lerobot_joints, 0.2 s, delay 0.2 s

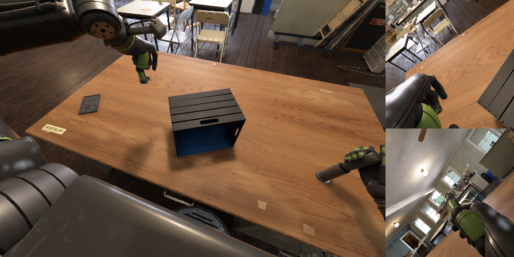R joints -6 33 23 84 136 -62 -9, 440 -362 187, 23 96 13, 95 -25 19, 0, tips 60 98 79, 22 63 92, 5 60 92, -12 58 90, -31 62 87. L joints 141 69 -123 125 80 -76 65, 434 296 318, 0 0 -100, -98 -18 0, 29, tips 16 -17 107, 16 -77 107, 6 -44 74, -10 -41 66, -21 -39 60. Torso joints 396. Base. Camera 91 26 596, 56 20 -81, 35 -94 0
{"right_j1.pos": -6.0, "right_j2.pos": 33.5, "right_j3.pos": 23.1, "right_j4.pos": 84.3, "right_j5.pos": 136.2, "right_j6.pos": -61.8, "right_j7.pos": -8.8, "right_grip.pos": 0, "right_thumb_x.pos": 59.8, "right_thumb_y.pos": 97.7, "right_thumb_z.pos": 78.7, "right_index_x.pos": 22.3, "right_index_y.pos": 63.3, "right_index_z.pos": 92.3, "right_middle_x.pos": 4.6, "right_middle_y.pos": 60.4, "right_middle_z.pos": 91.9, "right_ring_x.pos": -12.3, "right_ring_y.pos": 58.1, "right_ring_z.pos": 90.5, "right_little_x.pos": -31.2, "right_little_y.pos": 62.4, "right_little_z.pos": 87.2, "left_j1.pos": 141.4, "left_j2.pos": 68.5, "left_j3.pos": -123.3, "left_j4.pos": 124.5, "left_j5.pos": 79.8, "left_j6.pos": -76.0, "left_j7.pos": 64.7, "left_grip.pos": 30, "left_thumb_x.pos": 16.3, "left_thumb_y.pos": -16.9, "left_thumb_z.pos": 106.6, "left_index_x.pos": 16.0, "left_index_y.pos": -77.4, "left_index_z.pos": 107.5, "left_middle_x.pos": 6.3, "left_middle_y.pos": -43.8, "left_middle_z.pos": 73.8, "left_ring_x.pos": -9.9, "left_ring_y.pos": -40.5, "left_ring_z.pos": 65.6, "left_little_x.pos": -21.4, "left_little_y.pos": -39.1, "left_little_z.pos": 59.7, "t1.pos": 395.9, "forward.pos": 0.0, "left.pos": 0.0, "turn_left.pos": 0.0}

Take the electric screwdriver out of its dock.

{"right_j1.pos": -6.7, "right_j2.pos": 36.2, "right_j3.pos": 21.4, "right_j4.pos": 86.1, "right_j5.pos": 134.7, "right_j6.pos": -57.8, "right_j7.pos": -2.3, "right_grip.pos": 0, "right_thumb_x.pos": 63.9, "right_thumb_y.pos": 95.5, "right_thumb_z.pos": 80.2, "right_index_x.pos": 22.3, "right_index_y.pos": 59.1, "right_index_z.pos": 88.6, "right_middle_x.pos": 4.6, "right_middle_y.pos": 57.1, "right_middle_z.pos": 87.7, "right_ring_x.pos": -12.3, "right_ring_y.pos": 54.8, "right_ring_z.pos": 87.3, "right_little_x.pos": -30.4, "right_little_y.pos": 60.9, "right_little_z.pos": 86.2, "left_j1.pos": 141.4, "left_j2.pos": 68.5, "left_j3.pos": -123.3, "left_j4.pos": 124.5, "left_j5.pos": 79.8, "left_j6.pos": -76.0, "left_j7.pos": 64.7, "left_grip.pos": 30, "left_thumb_x.pos": 16.2, "left_thumb_y.pos": -16.8, "left_thumb_z.pos": 106.5, "left_index_x.pos": 15.7, "left_index_y.pos": -77.5, "left_index_z.pos": 107.5, "left_middle_x.pos": 6.3, "left_middle_y.pos": -43.8, "left_middle_z.pos": 73.9, "left_ring_x.pos": -10.0, "left_ring_y.pos": -40.6, "left_ring_z.pos": 65.7, "left_little_x.pos": -21.4, "left_little_y.pos": -39.1, "left_little_z.pos": 58.9, "t1.pos": 395.9, "forward.pos": -0.1, "left.pos": 0.0, "turn_left.pos": 0.0}
